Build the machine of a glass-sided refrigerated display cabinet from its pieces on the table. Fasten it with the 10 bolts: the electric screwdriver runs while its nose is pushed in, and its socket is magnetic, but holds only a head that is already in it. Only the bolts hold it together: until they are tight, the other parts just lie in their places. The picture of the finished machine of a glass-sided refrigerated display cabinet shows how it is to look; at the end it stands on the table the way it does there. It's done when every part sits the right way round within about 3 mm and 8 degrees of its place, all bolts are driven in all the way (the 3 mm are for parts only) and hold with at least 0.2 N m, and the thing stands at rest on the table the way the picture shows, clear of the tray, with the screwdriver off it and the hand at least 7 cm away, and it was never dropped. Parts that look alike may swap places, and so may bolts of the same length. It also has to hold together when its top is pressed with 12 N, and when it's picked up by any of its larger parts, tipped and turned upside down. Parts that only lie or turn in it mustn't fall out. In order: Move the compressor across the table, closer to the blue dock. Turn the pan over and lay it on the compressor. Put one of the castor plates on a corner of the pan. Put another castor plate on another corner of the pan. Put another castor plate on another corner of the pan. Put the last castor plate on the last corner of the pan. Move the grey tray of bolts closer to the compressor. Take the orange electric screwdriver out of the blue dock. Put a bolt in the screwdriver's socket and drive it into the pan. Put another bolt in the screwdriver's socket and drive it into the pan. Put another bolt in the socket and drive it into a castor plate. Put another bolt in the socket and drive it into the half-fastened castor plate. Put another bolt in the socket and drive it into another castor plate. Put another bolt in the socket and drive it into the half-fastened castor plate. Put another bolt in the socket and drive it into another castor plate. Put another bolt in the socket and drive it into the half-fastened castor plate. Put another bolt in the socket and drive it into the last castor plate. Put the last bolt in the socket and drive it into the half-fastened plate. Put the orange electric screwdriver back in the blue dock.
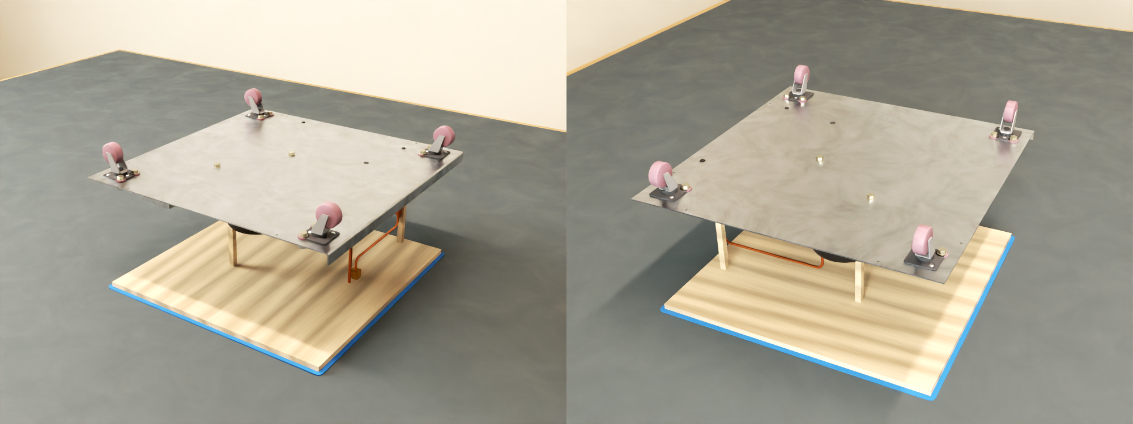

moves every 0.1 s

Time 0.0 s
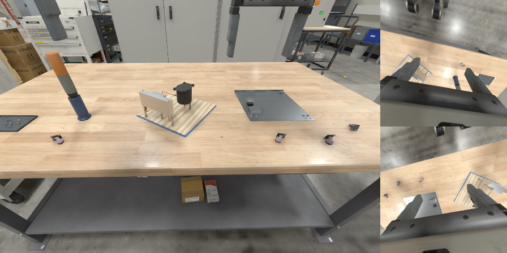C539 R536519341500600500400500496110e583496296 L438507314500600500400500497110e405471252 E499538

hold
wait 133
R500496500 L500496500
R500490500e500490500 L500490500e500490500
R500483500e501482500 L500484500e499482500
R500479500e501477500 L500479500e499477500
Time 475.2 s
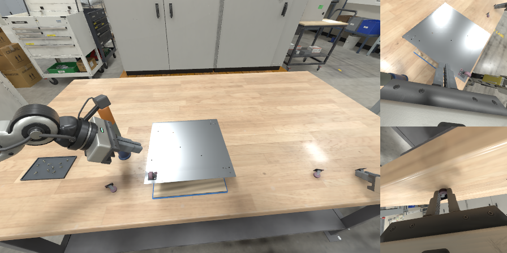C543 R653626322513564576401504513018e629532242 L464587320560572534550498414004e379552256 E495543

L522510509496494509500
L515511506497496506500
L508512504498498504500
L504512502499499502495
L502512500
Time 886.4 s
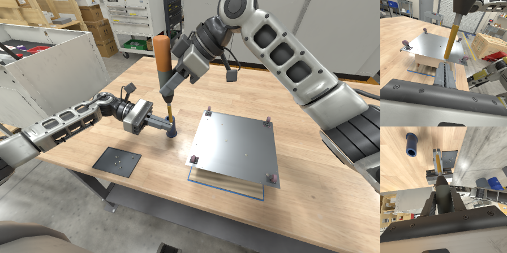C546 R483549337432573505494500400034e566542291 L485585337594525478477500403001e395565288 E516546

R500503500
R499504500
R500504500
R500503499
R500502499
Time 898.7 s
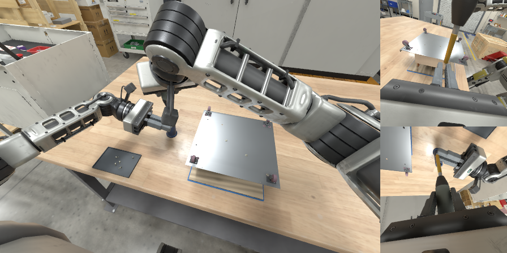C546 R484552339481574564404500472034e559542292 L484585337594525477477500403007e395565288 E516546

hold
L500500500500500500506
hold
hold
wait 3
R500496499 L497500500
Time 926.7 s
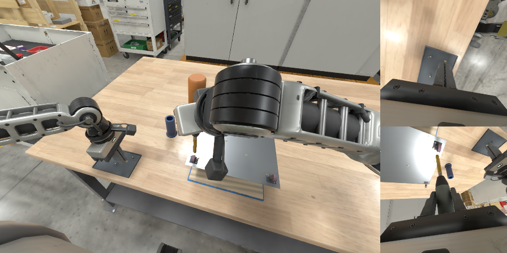C546 R501559320481574565404500472034e580544287 L442612324514599497482500402001e380542281 E516546

R481482522 L521489506497501484500
R484486519 L522488506497501483500
R489489513 L522488506496501482500
R491491510 L523487507496500482500
R491492509 L523487507497500483500
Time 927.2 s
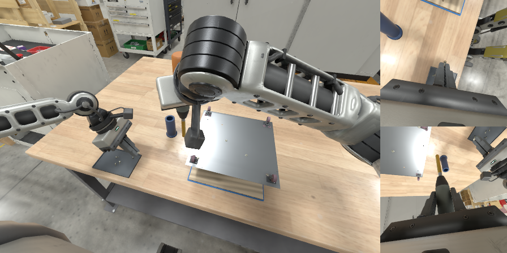C546 R494553328481574565404500472034e571540291 L454606327542590491481499402001e381543281 E516546

R491492509 L523487507497501483500
R491492509 L523486507496501482500
R492493509 L522486507496501482500
R492494508 L522486507497501483500
R493493508 L522485508497500483500
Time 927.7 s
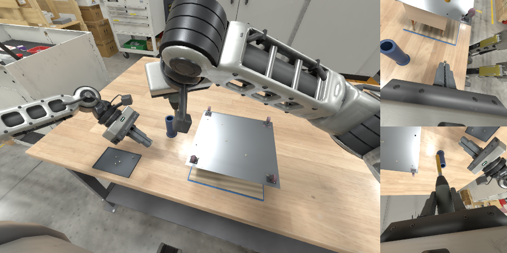C546 R489550334481574565404500472034e566537292 L467597331571569484478499402001e384548284 E516546

R493493508500500501500 L522485507496500482500
R494494507 L521485507496501482500
R495496506500500500500 L521486507497501483500
R495497504 L521485507497500483500
R496498504 L519486506497500484500
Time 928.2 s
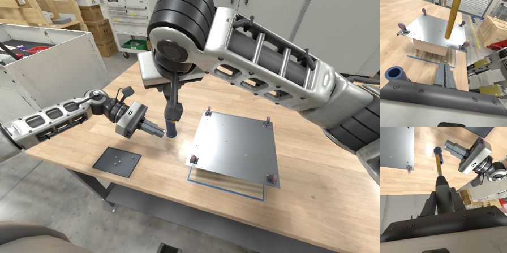C546 R486547337480574564404499472034e563535293 L479589335589540479477500403001e390558286 E516546

R496498505 L516488505497501486500
R496498504 L513491504497501489500
R497499502 L509493503498500492500
R499501502 L506495502499500495500
R499502501 L503498501
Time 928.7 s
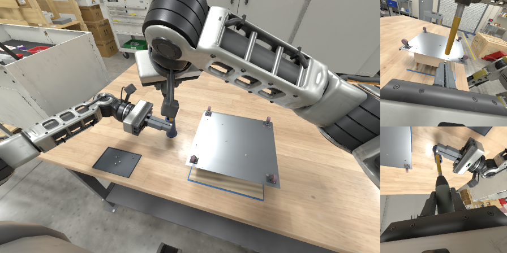C546 R484548339480574565404499472034e561534293 L485585337594525477476500403001e395565288 E516546

R499503500 L501499501
R499503499
R500503499e502498500
hold
hold
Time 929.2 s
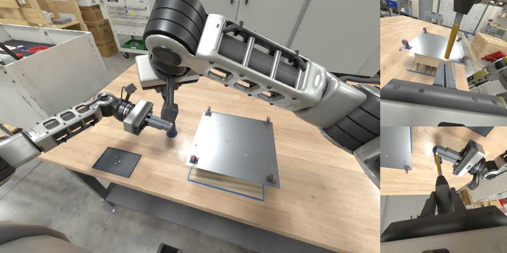C546 R484550339480574564404499472034e561535293 L485585337594525477476500403001e396565288 E516546

hold
R500499500500500500500
hold
hold
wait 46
R500502500
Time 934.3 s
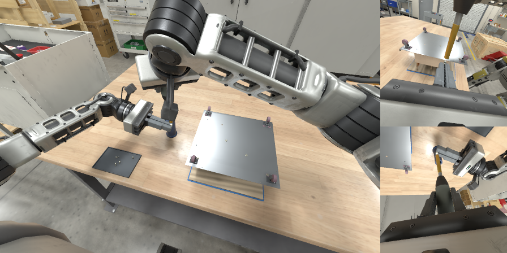C546 R484550339480574564404499472034e561535293 L485585337594525477476500403001e396565288 E516546

R500504500
R500505500
R500504499
R500503499
R500502499
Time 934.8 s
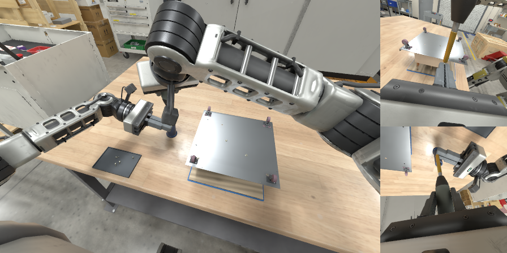C546 R484552339480574564404499472034e562536293 L484585337594525477476500403001e396565288 E516546

R500502500
R500499500
hold
hold
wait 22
R500499499500499500500
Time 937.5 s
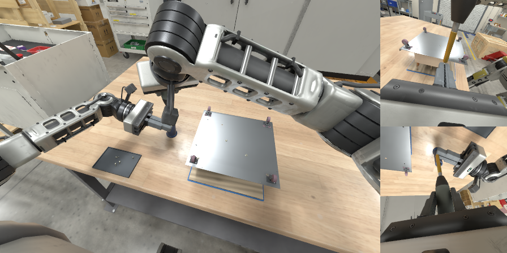C546 R484552339481574564404499472034e561536293 L485585337594525477476500403001e396565288 E516546

R500500499500496500500
R499500499500493500500
R499501500500489500500
R499500499500485500500
R500500499500483500500
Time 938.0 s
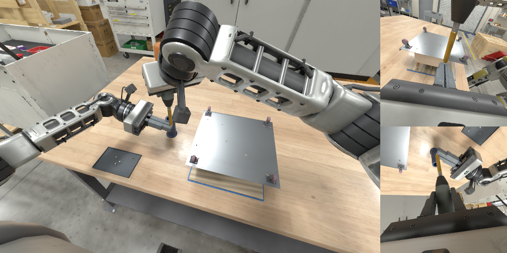C546 R484552339470574560410500456034e566538292 L485585337594525477476500403001e396565288 E516546

R500500499500482500500
R499500499500482500500
R499500499500482500500
R499500499500482500500
R499500499500483500500
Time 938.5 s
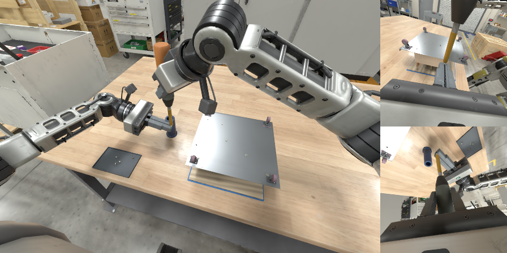C546 R483552339453574548428500430034e572540290 L485585337594525477476500403001e396565288 E516546

R499500499500483500500
R500499499500482500500
R500499499500482500500
R500499499500482500500
R499499499500482500500
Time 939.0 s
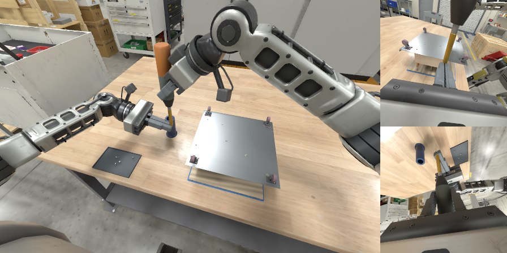C546 R483553338438574527459499409034e573541290 L485585337594525477476500403001e396565288 E516546

R499499499501483500500
R499499498501483500500
R500499499500483500500
R500499499500486500500
R500499499501490500500
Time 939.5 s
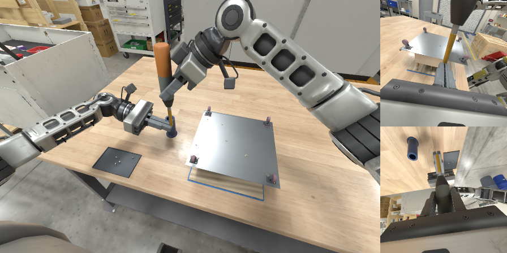C546 R483553338433574508487499401034e569541291 L485585337594525477476500403001e396565288 E516546

R500499500501495500500
hold
hold
hold
hold
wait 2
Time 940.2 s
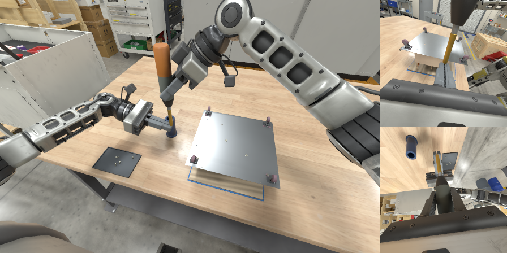C546 R482553338433574504493499400034e568541291 L484585337594525477477500403001e396565288 E516546

hold
hold
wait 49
L500501499500500500514
L500501499500500500508
hold
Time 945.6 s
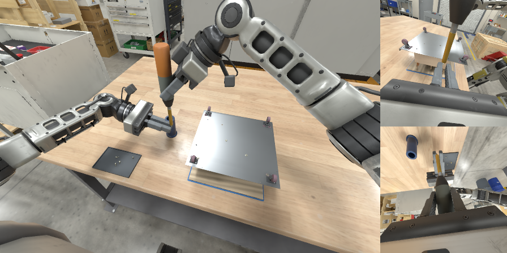C546 R482553338433574505493500400034e569541291 L485585337594525477477500403008e395565288 E516546

hold
L500499500500500500505
hold
hold
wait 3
R501497499 L498500501
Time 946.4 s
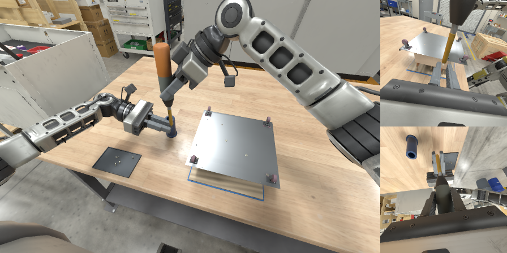C546 R482553338433574505493500400034e569541291 L485585337594525477477500403013e395565288 E516546

R501492499 L492500502
R503489496500501500500 L486500502501501502500
R508490490500502500500e513496498 L481502501503503504500
R515494483500504500500 L480505500506505507500
R521501476500506500500 L484509498508507510500
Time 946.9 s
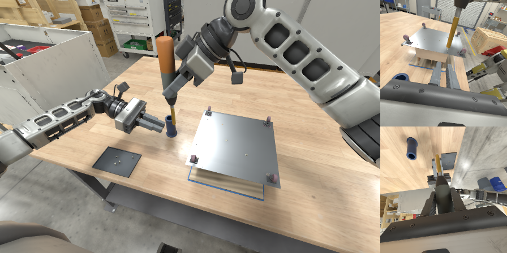C546 R486549334433574507490500401034e574539290 L477586338591532475473503404013e393562288 E516546

R523507472500506501500 L488511496509508511500
R523509471499506501500 L488512496510508512500
R521509474499506500500 L488512496510509513500
R516509479500504500500 L487512496510509513500
R512509485500503500500 L487512496510509512500
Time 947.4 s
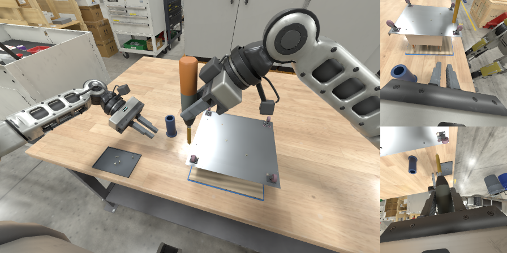C546 R497554319434574515479500402034e590547281 L470592336577556469456512411013e392557290 E516546

R508510491 L487512496510509513500
R504511495499501500500 L487511496510508513500
R501511498 L487511497510508512500
R501509499 L487511497509509512500
L487511498509509513500
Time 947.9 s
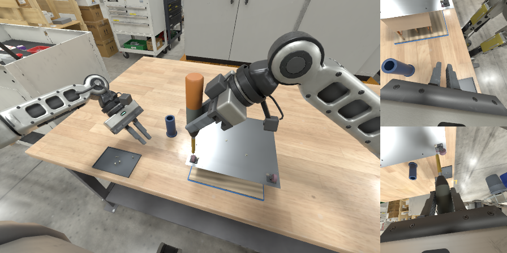C546 R500560317434574515477499403034e593550278 L462599334556578471439515422013e390553291 E516546

L486511498510508513500
L486511497510508512500
L487510497510509512500
R500499500 L487510498510509513500
L486510498510509513500
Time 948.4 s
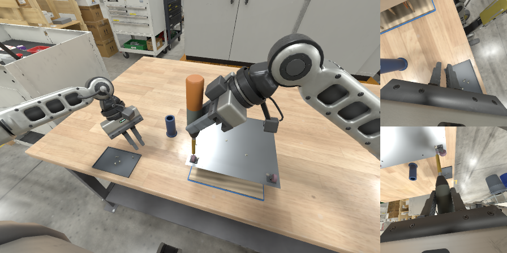C546 R500560317434574515477499403034e593550278 L455605333531593480424512436013e389551291 E516546

L486510498510509512500
L486509499510508512500
L487508498509508512500
L489508498508507511500
L490510499507506509500
